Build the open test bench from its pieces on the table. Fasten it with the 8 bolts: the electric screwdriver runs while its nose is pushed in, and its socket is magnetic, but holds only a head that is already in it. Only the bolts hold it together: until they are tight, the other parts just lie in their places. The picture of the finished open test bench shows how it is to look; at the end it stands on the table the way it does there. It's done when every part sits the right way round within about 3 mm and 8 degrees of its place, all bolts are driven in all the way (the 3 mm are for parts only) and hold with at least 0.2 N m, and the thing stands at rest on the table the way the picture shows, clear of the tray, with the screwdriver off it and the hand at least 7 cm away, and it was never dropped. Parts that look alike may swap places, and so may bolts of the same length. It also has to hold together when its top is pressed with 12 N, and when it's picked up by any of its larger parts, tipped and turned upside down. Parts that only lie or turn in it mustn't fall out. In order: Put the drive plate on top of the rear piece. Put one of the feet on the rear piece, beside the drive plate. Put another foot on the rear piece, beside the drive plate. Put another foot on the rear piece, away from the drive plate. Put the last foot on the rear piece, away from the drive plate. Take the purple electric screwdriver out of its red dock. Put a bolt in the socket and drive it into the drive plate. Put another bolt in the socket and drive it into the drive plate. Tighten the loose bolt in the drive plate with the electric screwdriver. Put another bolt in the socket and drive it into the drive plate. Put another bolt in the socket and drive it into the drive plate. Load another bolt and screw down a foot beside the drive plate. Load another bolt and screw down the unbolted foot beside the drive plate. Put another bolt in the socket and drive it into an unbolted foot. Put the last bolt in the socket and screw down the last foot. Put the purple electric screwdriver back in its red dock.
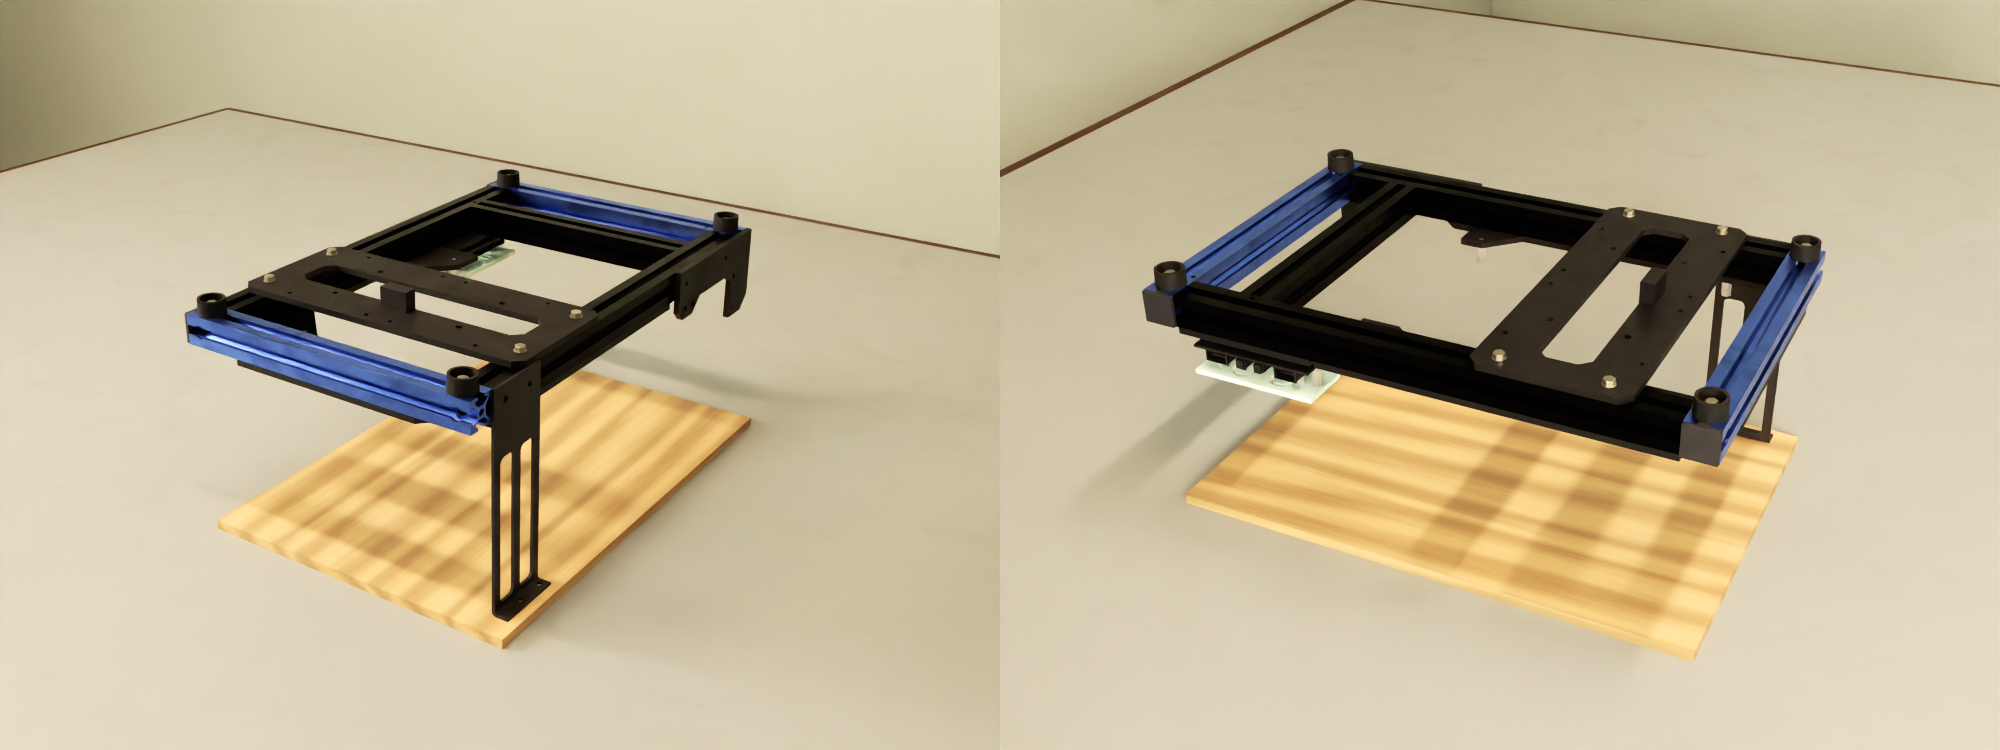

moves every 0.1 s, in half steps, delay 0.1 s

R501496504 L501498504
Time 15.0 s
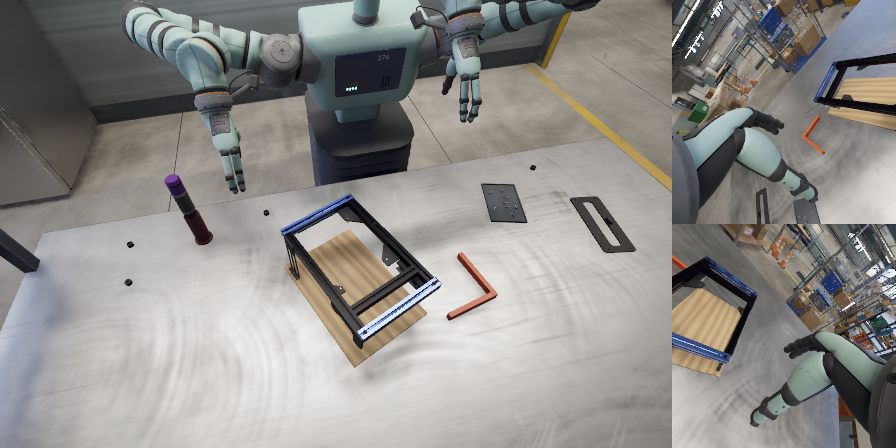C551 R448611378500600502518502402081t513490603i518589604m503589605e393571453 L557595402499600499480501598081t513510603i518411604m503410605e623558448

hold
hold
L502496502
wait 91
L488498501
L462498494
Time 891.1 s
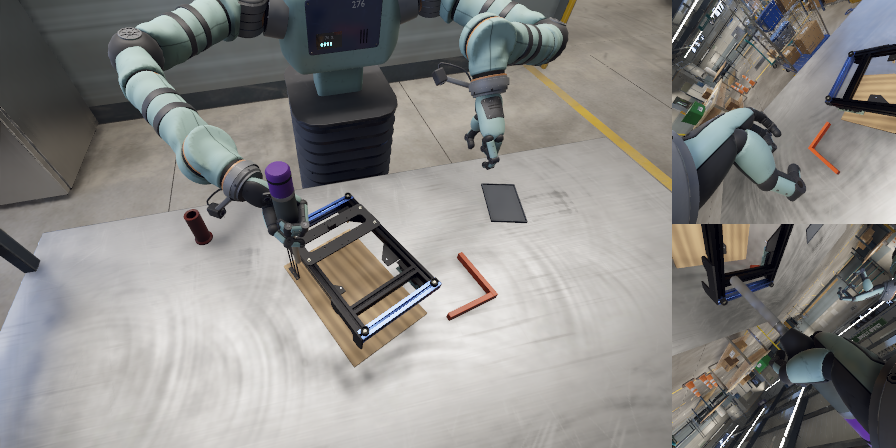C551 R479597321529517406593518532000t530553587i516529561m504528561e404569412 L565610377498600498480501598029t513490591i513432591m505464562e615586448

R424500564502488500500t497503498
R422502565502488500500t497503498
R422502565500488500500t497504498
R425502566500488500500
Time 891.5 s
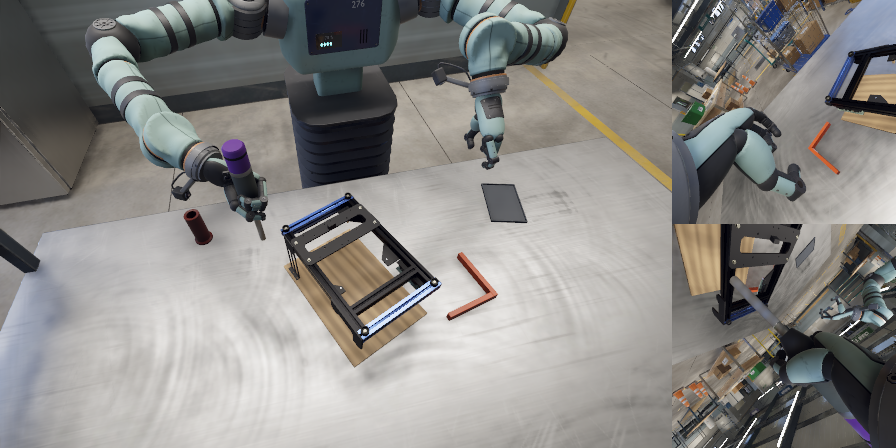C551 R462598335537517409590518539000t529554586i516529561m504528561e388569425 L565610377498600498480501598029t513490591i513432591m505464562e615586448

R427502566500488502500
R424504564500488502500m501512486
R424506564502488500500t498504498
R424506564502488500500
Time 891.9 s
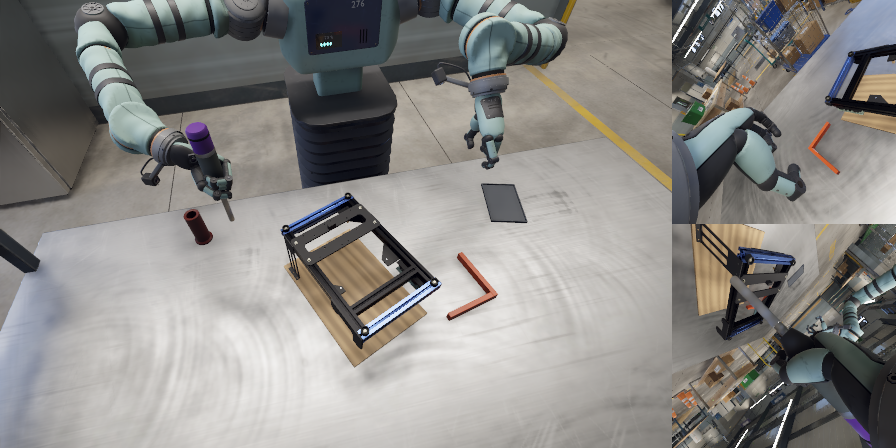C551 R446600349544517412586519546000t529554586i516529561m504528561e378566440 L565610377498600498480501598029t513490591i513432591m505464562e615586448

R424506562500488500500t499502499
R424510564500488500500
R425512566500488502500
R427512566500488502500i502509485
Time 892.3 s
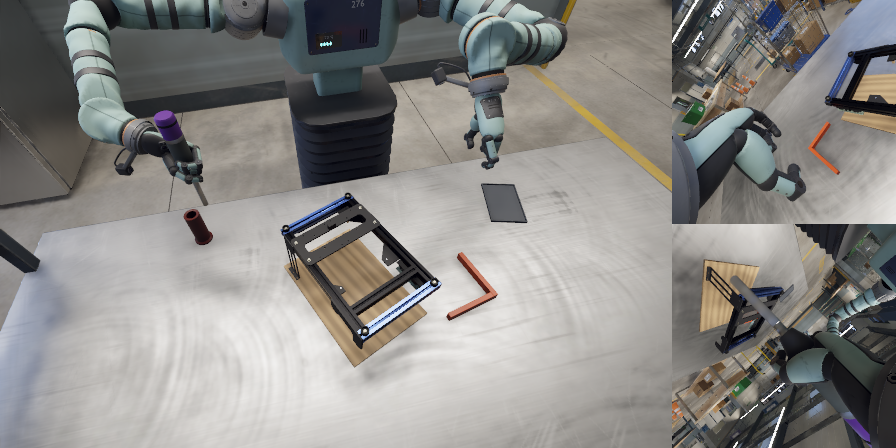C551 R429603363551517416582519553000t530554586i516529561m505528560e374559452 L565610377498600498480501598029t513490591i513432591m505464562e614586448

R427514566502488500500
R425514566502488500500
R426516564500490502500t499502499m499512486
R437520557500490502500
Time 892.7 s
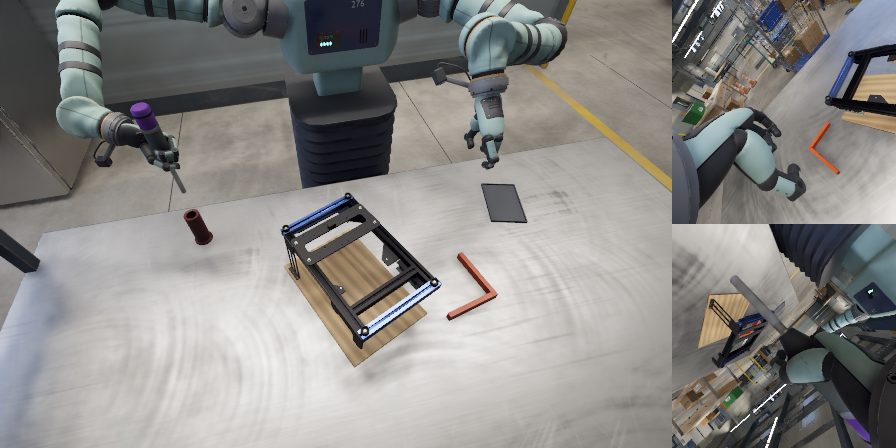C551 R413607377558518420578519560000t530554586i516529561m505528560e374552458 L565610377498600498480501598029t513490591i513432591m505464562e614586448

R447524549500492500500t499501499
R464534533500494500500
R482542518
R494544508
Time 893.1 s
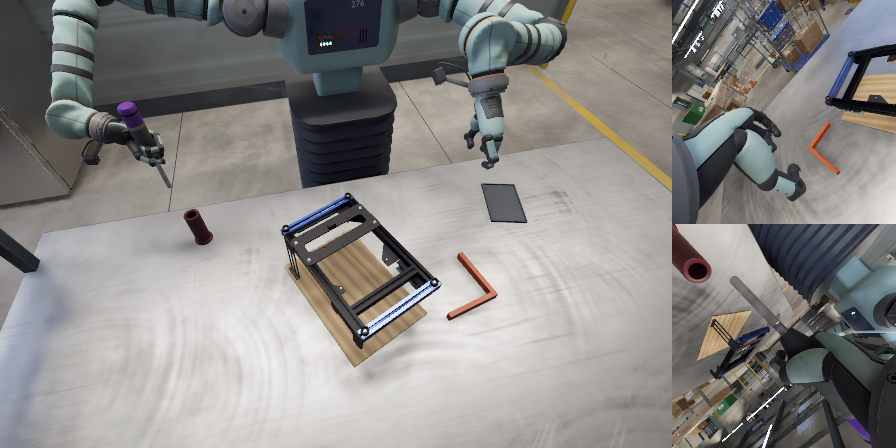C551 R402612387561517423575519564000t530553586i516529561m504528560e373552460 L565610378498600498480501598029t513490591i513432591m505464562e614586448

R501542504
R503530503
R503518505
R503508503
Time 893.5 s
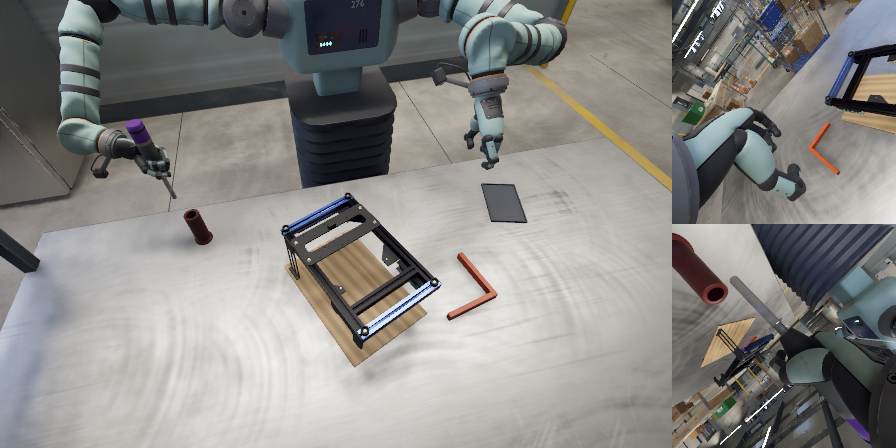C551 R400623388562517424574519565000t530553586i516529561m504528560e372559457 L565610377499600498480501598029t513490591i513432591m505464562e614586448

Rm500512486
hold
R501494504
hold
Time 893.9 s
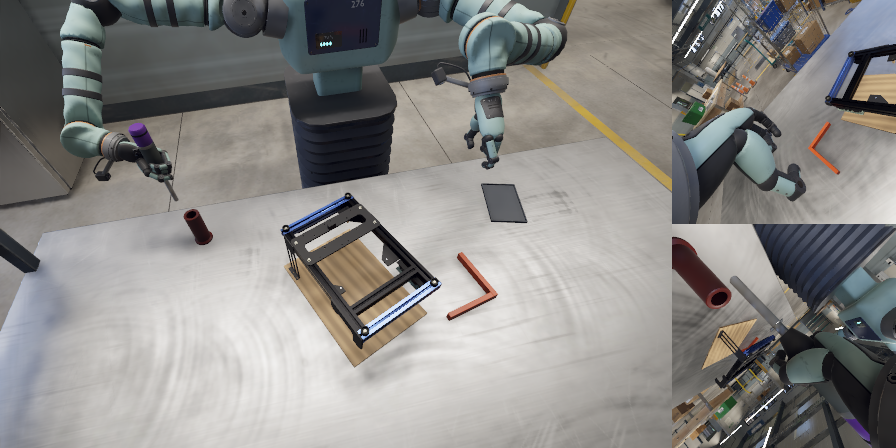C551 R400625388562517424574519565000t530553586i516529561m505528560e372560457 L565610377499600498480501598029t513490591i513432591m505464562e615586448

hold
Ri503509485
hold
hold
hold
hold
Ri502509486
hold
hold
Ri501509486
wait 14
Ri502509486
hold
hold
hold
hold
Rm500512487
hold
hold
R508496498
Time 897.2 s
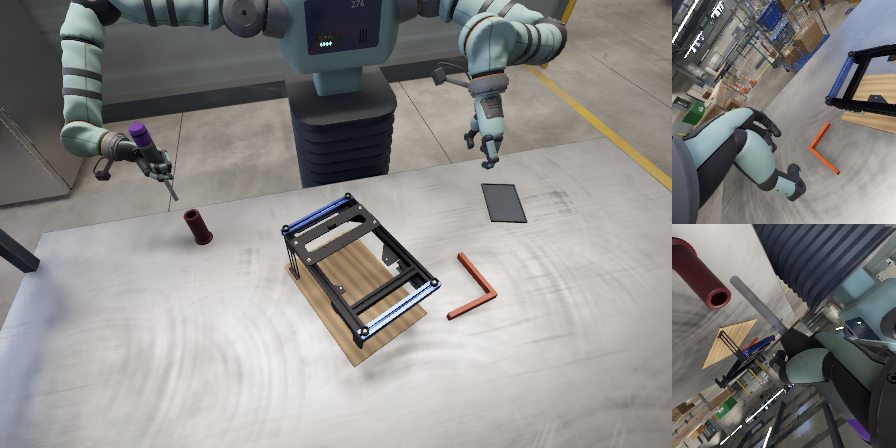C551 R400624388562517424574519565000t530553586i516529561m505528561e372560457 L565610377499600498480501598029t513490591i513432591m505464562e614586448

R518498490
R529502481
R538506477
R538516477e503522479
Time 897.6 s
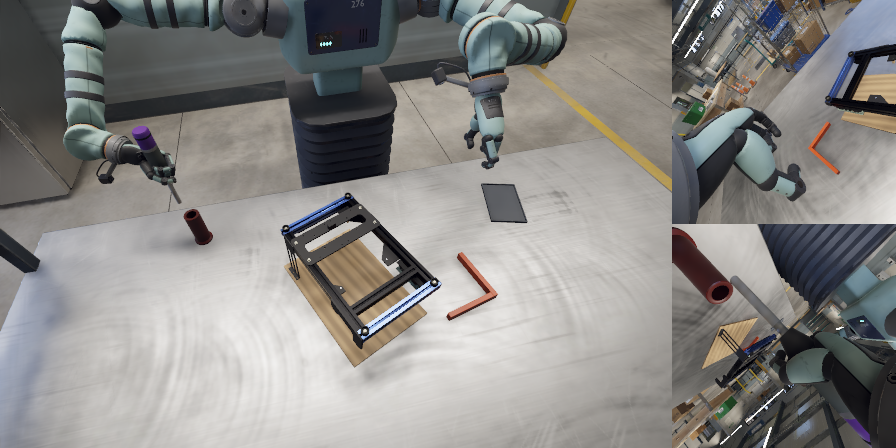C551 R403625386562517424574519565000t530553586i516529561m505528561e372562456 L565610377499600498480501598029t513490591i513432591m505464562e614586448

R527526484
R517536492m500512486
R506544501
R501548504
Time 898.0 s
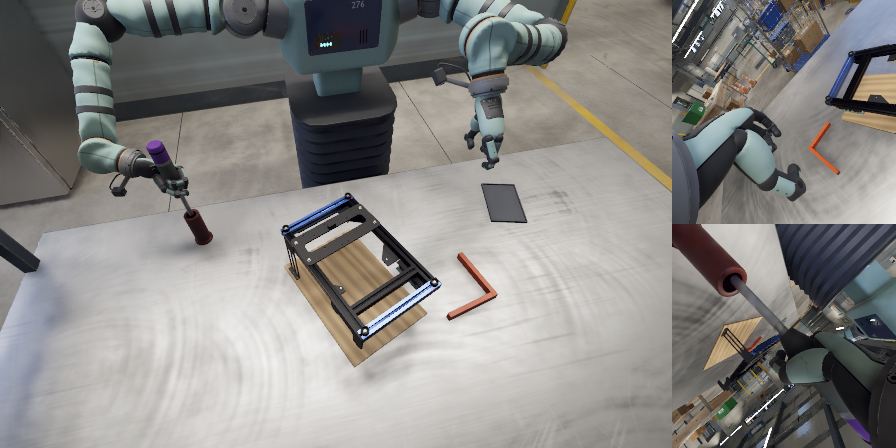C551 R410631381562517424574519565000t530553586i516529561m505528561e372568452 L565610377498600498480501598029t513490591i513432591m505464562e615586448

R501548504
R503544503
R502540502
R500532502
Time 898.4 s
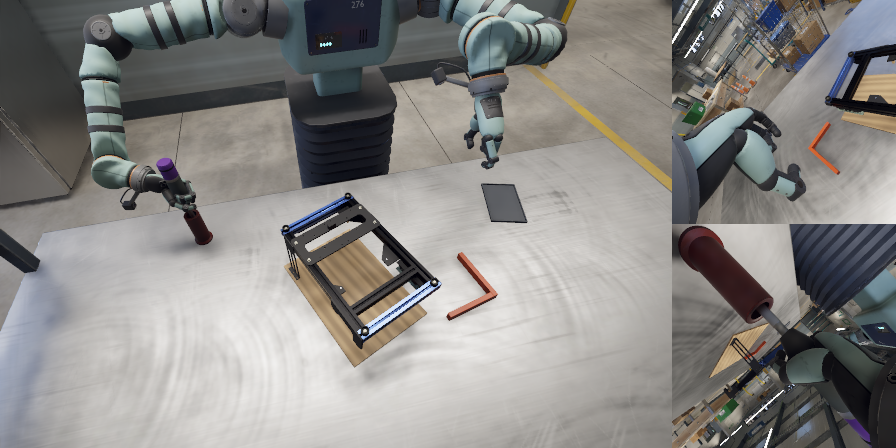C551 R410642381563517424574519565000t530553586i516529561m505528561e373577449 L565610377499600498480502598029t513490591i513432591m505464562e615586448

R501520504
R503508503
R502500502
hold
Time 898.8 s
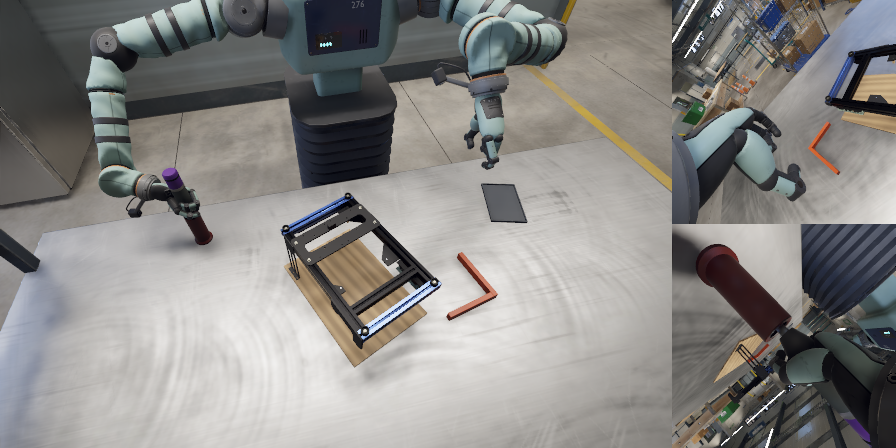C551 R410649381562517424574519565000t530553586i516529561m505528561e374582448 L565610377499600498480501598029t513490591i513432591m505464562e615586448

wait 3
R501496504
R501498504
R502500502
R502502502
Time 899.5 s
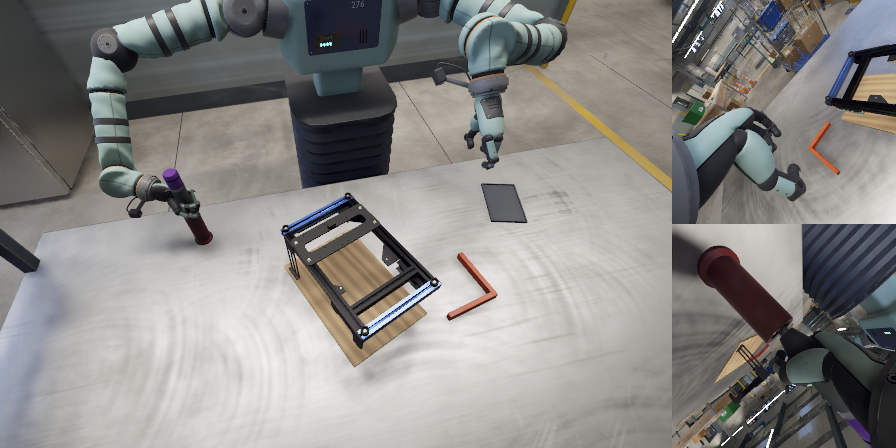C551 R410650381562517424574519565000t530553586i516529561m505528561e374582448 L565610377499600498480501598029t513490591i513432591m505464562e615586448

R500504502
R501506504
R501506504
R500506502
